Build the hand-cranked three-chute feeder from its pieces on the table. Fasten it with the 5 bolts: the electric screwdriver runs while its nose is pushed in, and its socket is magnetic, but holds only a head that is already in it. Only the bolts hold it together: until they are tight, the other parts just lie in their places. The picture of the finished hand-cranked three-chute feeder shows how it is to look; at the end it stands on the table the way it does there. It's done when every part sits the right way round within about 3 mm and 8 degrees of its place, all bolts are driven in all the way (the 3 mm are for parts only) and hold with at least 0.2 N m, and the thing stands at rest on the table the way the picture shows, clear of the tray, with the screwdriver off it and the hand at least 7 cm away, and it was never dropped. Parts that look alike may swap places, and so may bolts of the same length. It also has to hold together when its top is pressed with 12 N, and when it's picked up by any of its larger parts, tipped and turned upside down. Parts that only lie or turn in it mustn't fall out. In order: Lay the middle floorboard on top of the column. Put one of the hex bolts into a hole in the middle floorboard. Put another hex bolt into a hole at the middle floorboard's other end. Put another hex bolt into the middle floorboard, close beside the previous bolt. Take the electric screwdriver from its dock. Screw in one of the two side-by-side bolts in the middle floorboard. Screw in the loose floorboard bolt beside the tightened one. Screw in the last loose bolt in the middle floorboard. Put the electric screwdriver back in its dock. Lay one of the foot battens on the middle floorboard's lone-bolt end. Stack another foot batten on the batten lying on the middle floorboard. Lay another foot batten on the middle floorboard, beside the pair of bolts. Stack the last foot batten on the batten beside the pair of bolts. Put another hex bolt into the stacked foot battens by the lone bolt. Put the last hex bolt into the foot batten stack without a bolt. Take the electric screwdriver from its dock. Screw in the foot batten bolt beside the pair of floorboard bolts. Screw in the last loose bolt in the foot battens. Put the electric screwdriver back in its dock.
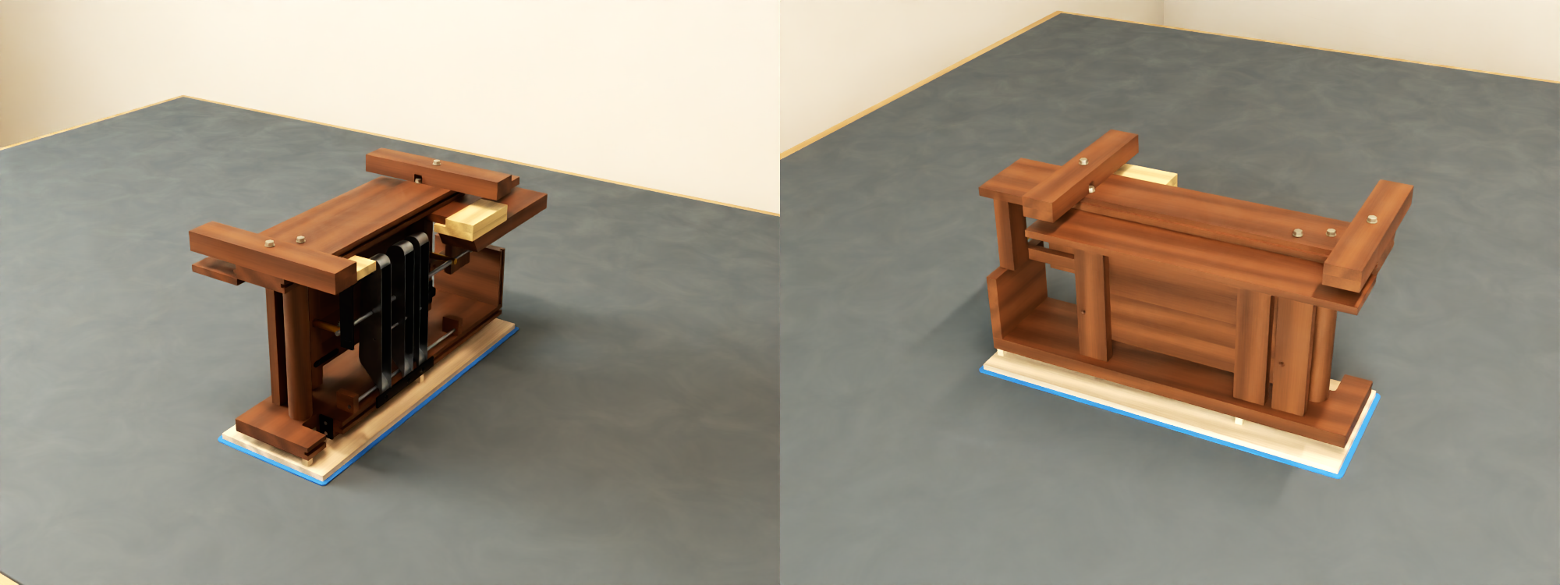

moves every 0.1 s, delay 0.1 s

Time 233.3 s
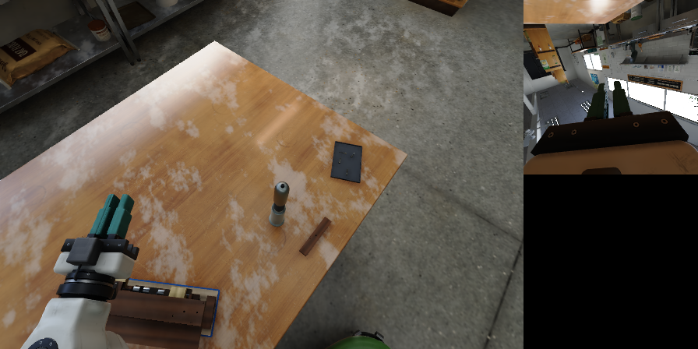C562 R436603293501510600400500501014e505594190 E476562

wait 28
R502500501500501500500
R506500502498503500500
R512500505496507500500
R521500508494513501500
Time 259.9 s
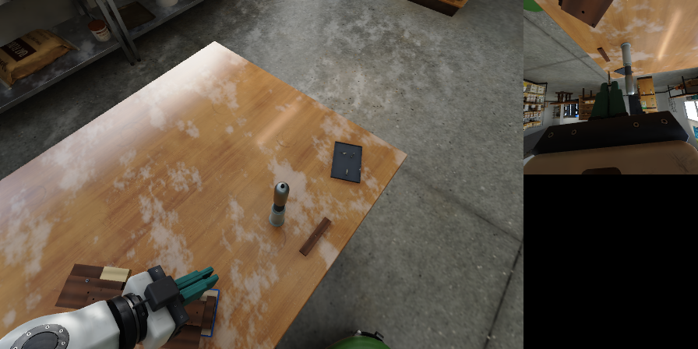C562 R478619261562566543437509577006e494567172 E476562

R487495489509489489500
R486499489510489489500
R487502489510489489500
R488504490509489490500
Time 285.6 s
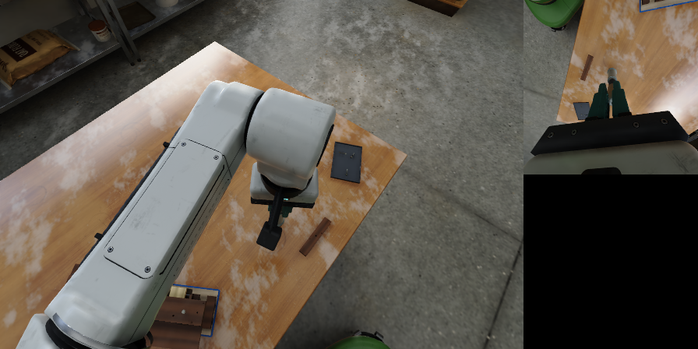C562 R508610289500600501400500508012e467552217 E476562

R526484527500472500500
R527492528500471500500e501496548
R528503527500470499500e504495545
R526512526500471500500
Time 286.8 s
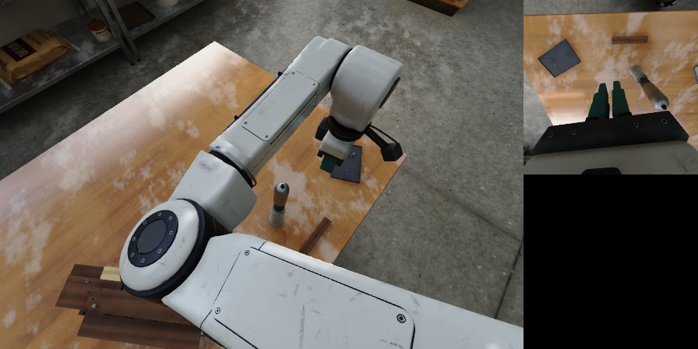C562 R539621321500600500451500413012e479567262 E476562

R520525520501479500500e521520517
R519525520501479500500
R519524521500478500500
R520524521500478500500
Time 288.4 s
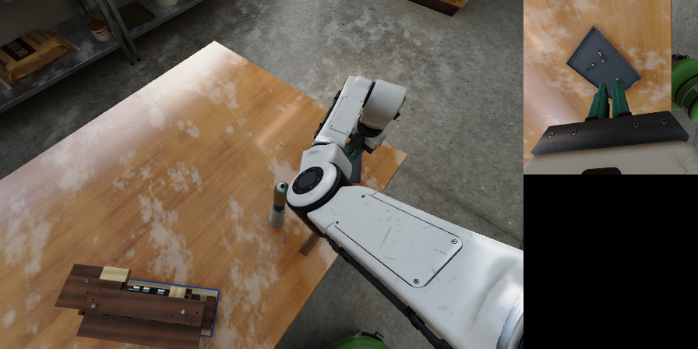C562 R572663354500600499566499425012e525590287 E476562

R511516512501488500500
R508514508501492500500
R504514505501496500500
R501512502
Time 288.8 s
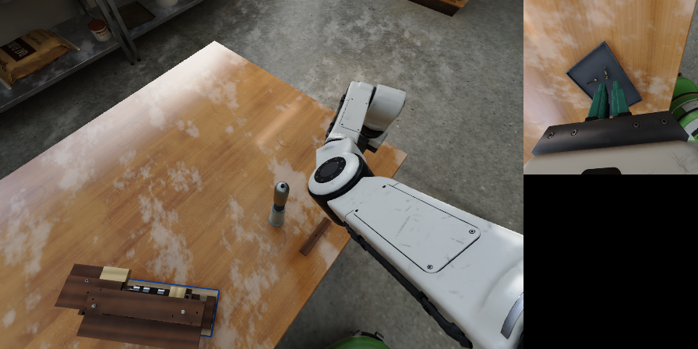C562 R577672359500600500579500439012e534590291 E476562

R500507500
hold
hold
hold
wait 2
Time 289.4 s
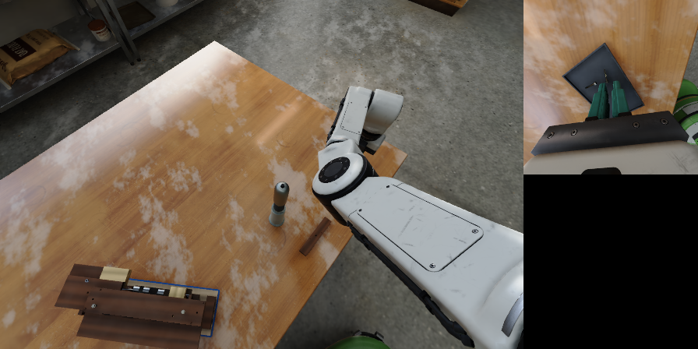C562 R577674360500600500579500439012e536591292 E476562

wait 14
R499501501
R498503502
R497505502
R498505501
R499505500
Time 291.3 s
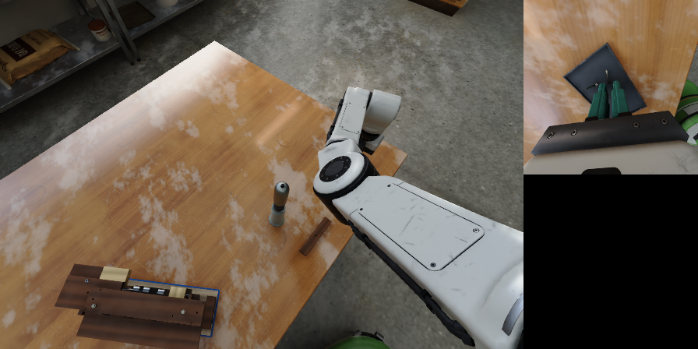C562 R576676360500600500579500439012e536590292 E476562

R500504499
R500504500
R499503500
R499502500
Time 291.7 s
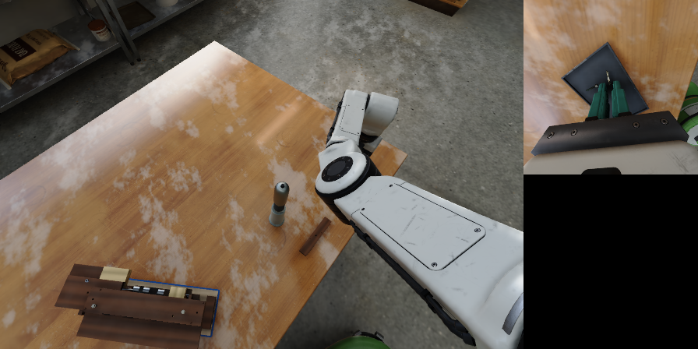C562 R576678360500600500579500439012e537591292 E476562

R500501499
R500501499
R500501500
R499502500
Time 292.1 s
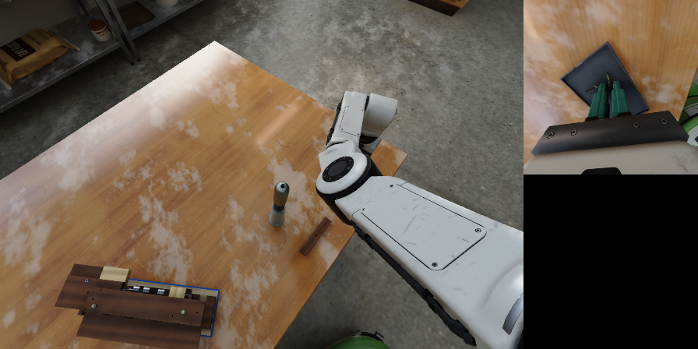C562 R576678360500600500579500439012e537591292 E476562

hold
R500500500
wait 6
R500499500
R501499500500500500488
hold
hold
R500499500
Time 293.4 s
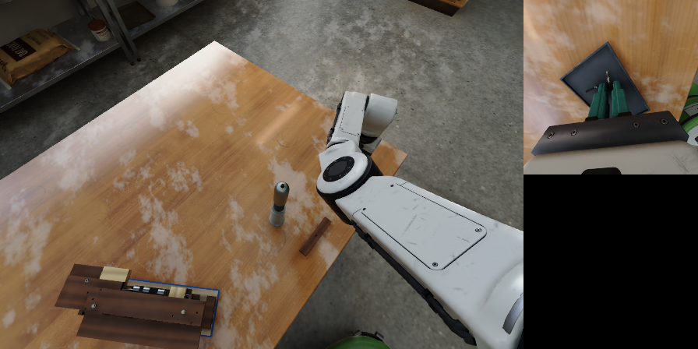C562 R576678360500600500579500439012e538591292 E476562

hold
hold
hold
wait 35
R500496499
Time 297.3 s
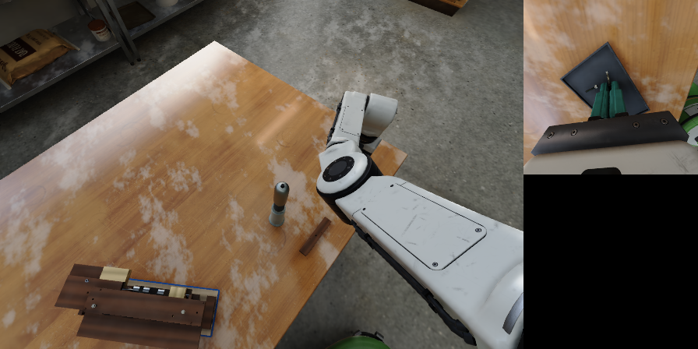C562 R576678360500600500579500439006e538591292 E476562

R499491499
R498483499500501500500
R498476498500502500500
R496473496500505500500
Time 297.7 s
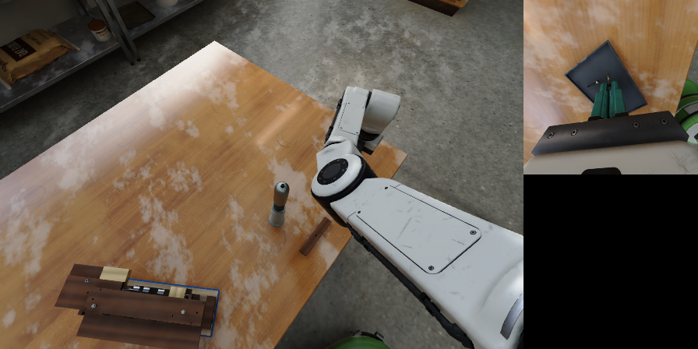C562 R575673360500600501579500438006e535591291 E476562

R493474493500508500500
R490472491499511500500
R488468488499513500500e476496493
R486465487500514500500
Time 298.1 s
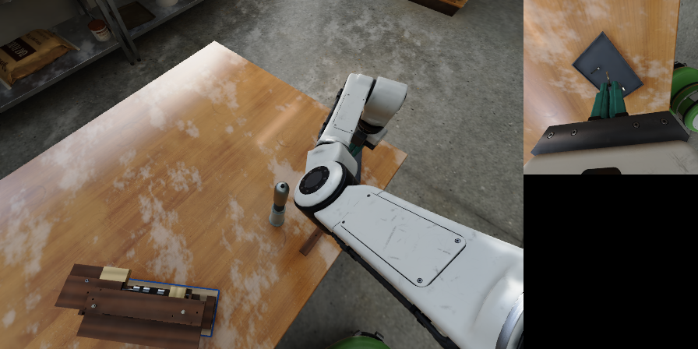C562 R573663357500600501572500430006e528591288 E476562

R485465486499514500500
R486465487499514500500e477491495
R488465487499515500500
R488465486499515500500
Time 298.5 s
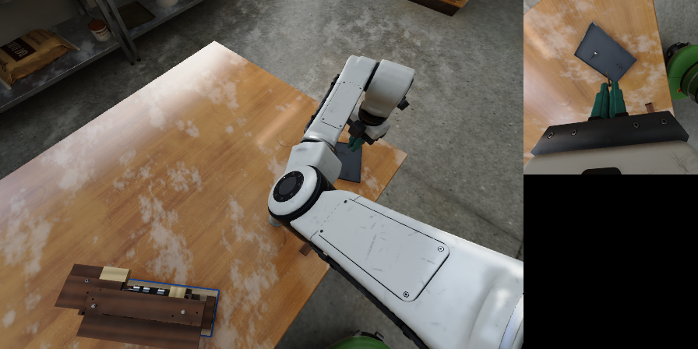C562 R567648352500600501556500417006e517589285 E476562

R488465487499515500500
R487465487500515500500e479487497
R486464487500515500500
R484464485499516500500e477482497
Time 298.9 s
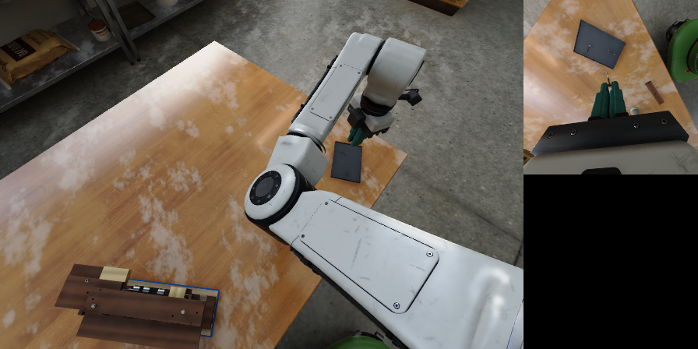C562 R562633346500600501536501407006e508584283 E476562

R483464484499517500500e471473498
R480466481500520500500e463461498
R477469478499523500500e459453495
R475475476499525500500e463460487
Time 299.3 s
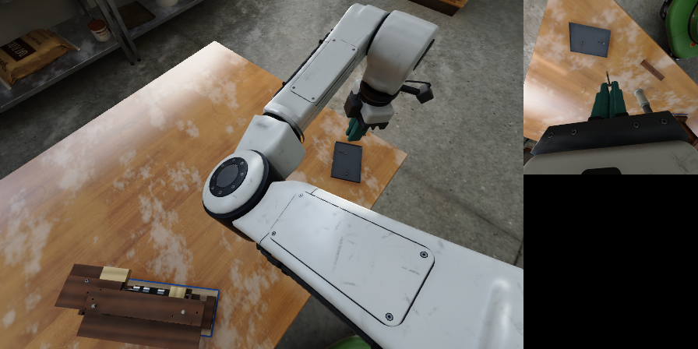C562 R553617338500600501507501400006e496573281 E476562

R475482476499526500500
R476490477499525499500
R478495479499523499500e480489476
R480498480500522500500
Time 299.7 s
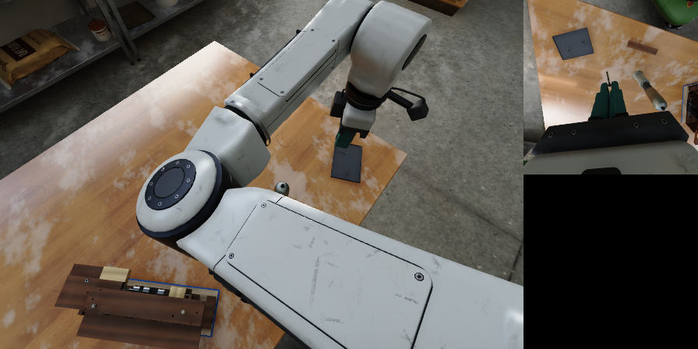C562 R544610329501600501474501403006e483562273 E476562

R480500480500521501500
R480500480500521500500
R480500481499521500500
R480499481499521500500
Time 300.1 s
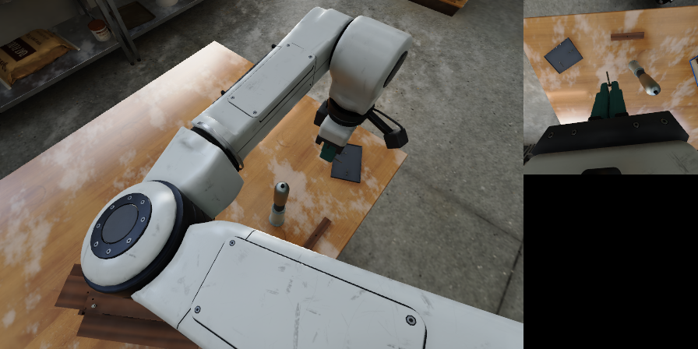C562 R534610319501600501442501419006e476558263 E476562

R481500480500521500500e487489473
R480500480500521500500
R479500480500521500500
R479500480500521500500
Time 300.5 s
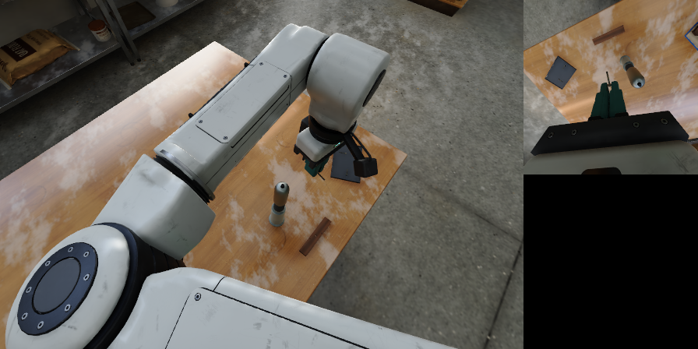C562 R527611312501600500422501438006e470554251 E476562

R480499479500521500500
R481499480499521500500
R480499480499521500500
R480500480500521500500
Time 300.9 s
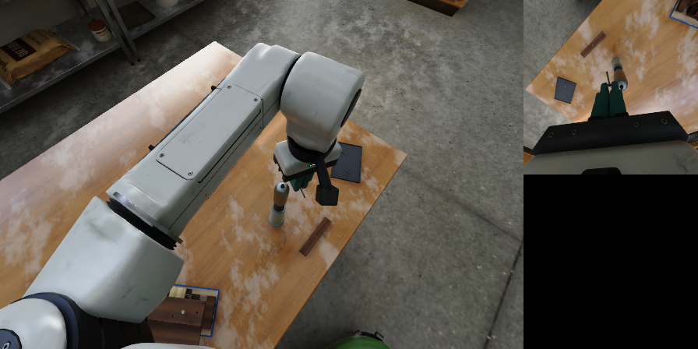C562 R517610302501600500405501468006e467550238 E476562

R481500480500521500500e497494468
R480501480500521500500
R479504480500522500500
R479510480500522500500
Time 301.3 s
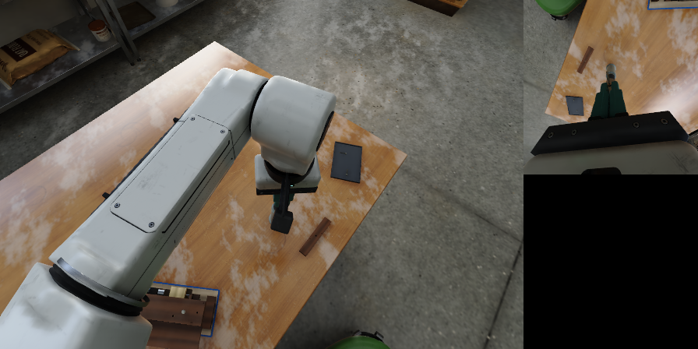C562 R510611295501600500400501495006e465547225 E476562

R480517480500521501500
R482525482500519501500
R485532484500517500500
R487535487502513499500
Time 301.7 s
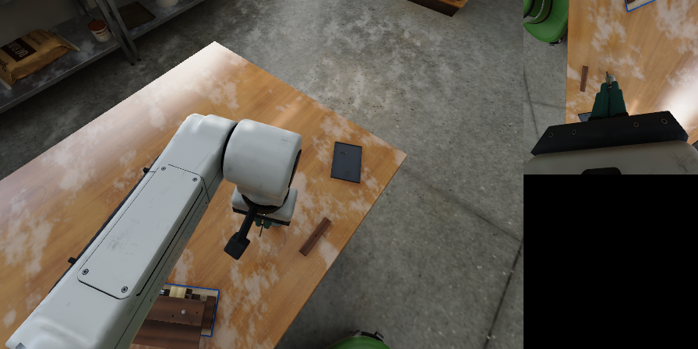C562 R500620286500600500404500529006e466546213 E476562

R487533488505509498500
R486527487509506497500
R484520485513505495500
R482509483516504493500
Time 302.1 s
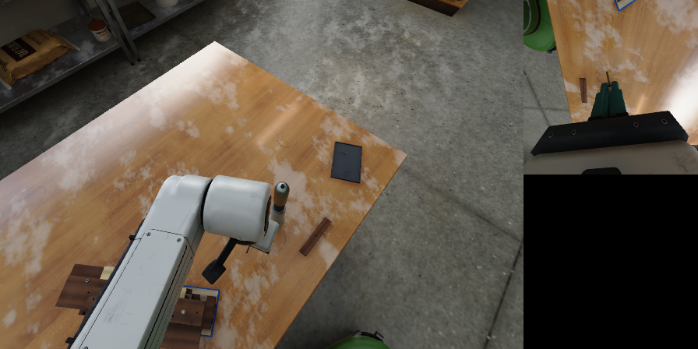C562 R494633280504599510409500541006e471551201 E476562

R480499481518502491500
R480490481519501491500
R479485482520500491500
R478483482521500490500
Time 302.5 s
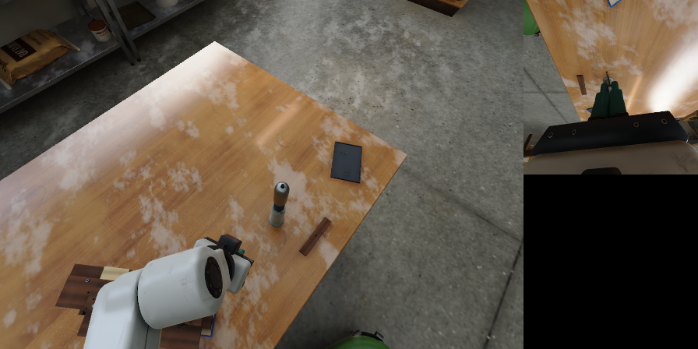C562 R486632272516592535410500544006e483553177 E476562

R477483480523500489500
R475485478525500488500
R473487476527500487500
R472490477527501487500
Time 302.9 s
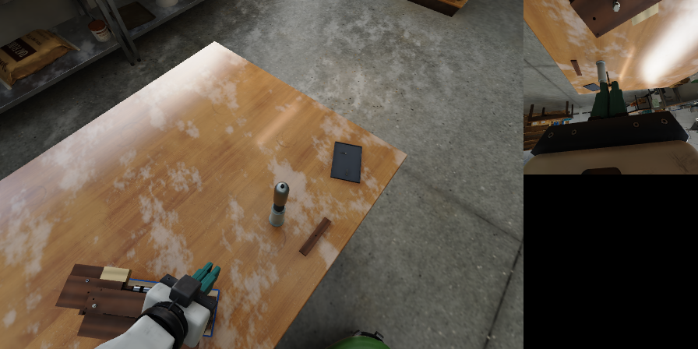C562 R476626264528576559410499543006e503562161 E476562

R473493477527501487500
R476497479524501489500e505529517
R479500480522500490500
R482501482519501491500
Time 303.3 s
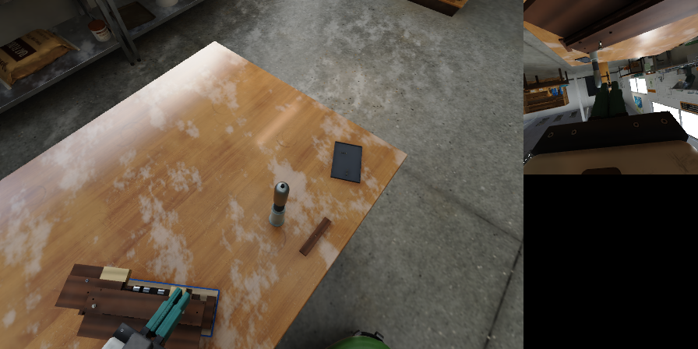C562 R464623253539539584410499543006e511577165 E476562

R483502484517501491500
R486505487513501493500
R490508491509501495500
R495509496506501497500
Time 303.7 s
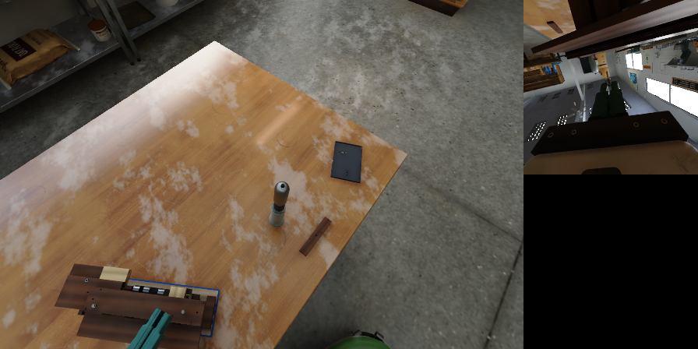C562 R457624246542515590410499543006e508584174 E476562

R498510499
R500508500
R501505500e496499502
hold
